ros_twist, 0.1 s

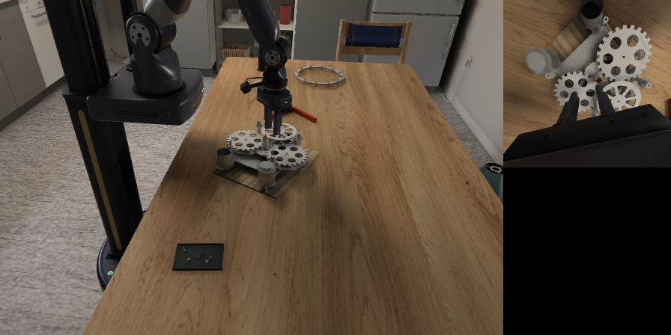R 423 -72 899, -1 0 -100, -63 78 0, 34. Base. Camera 473 -1048 1439, -9 81 -57, 99 12 1

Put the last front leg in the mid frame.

twist: {linear: {x: -0.020, y: 0.233, z: -0.022}, angular: {x: 0.00, y: 0.00, z: -0.54}}
gripper: {position: 0.034}
cmd_vel: {linear: {x: 0.000, y: 0.000}, angular: {z: 0.00}}
